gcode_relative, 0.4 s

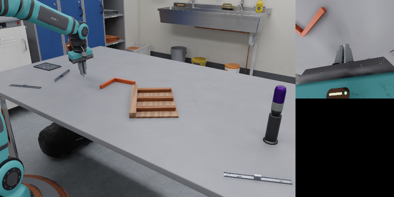R 536 353 73, 9 17 -98, -99 -10 -11, 6. Base. Camera 89 -969 526, 49 77 -41, 84 -54 -1

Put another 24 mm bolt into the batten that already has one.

G91 G1 X18.8 Y-86.3 Z2.5 A-8.7 B-0.6 C1.4 S0.1
